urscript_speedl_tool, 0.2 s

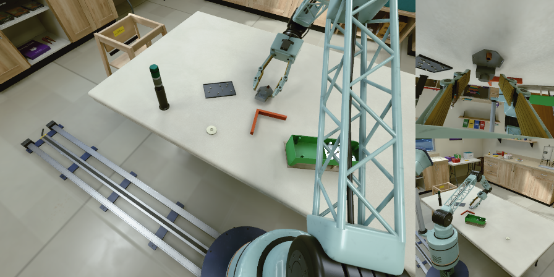R 265 620 683, -45 53 -72, 85 0 -53, 80. Base. Head 2 57. Camera 664, 0 84 55, 100 0 0

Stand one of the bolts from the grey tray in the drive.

speedl(in_tool([-0.001, -0.021, -0.112, -0.06, 0.17, -0.07]), a=5)
rq_move(139)
set_base([0.000, 0.000, 0.00])
set_head([0.00, 0.00])
